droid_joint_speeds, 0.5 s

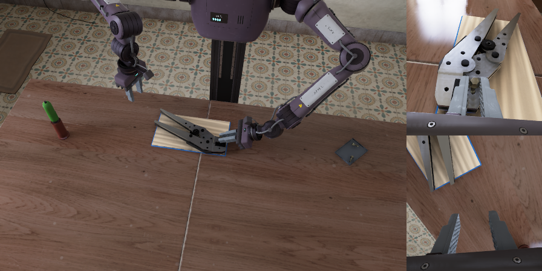R joints 127 62 -122 117 -84 15 74, 421 -293 259, 0 0 -100, 92 -39 0, 38. L joints 70 48 -118 96 -4 28 -129, 418 30 55, -1 -88 -48, -100 -1 3, 14. Torso joints 739. Base. Camera 1206 58 1170, -58 -8 -81, -15 99 1

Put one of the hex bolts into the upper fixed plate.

[0.00, 0.00, 0.00, 0.00, 0.00, 0.00, 0.00, 0.65, -0.01, 0.00, 0.00, -0.01, 0.00, 0.00, -0.01, 1.00, 0.000, 0.000, 0.000, 0.000]
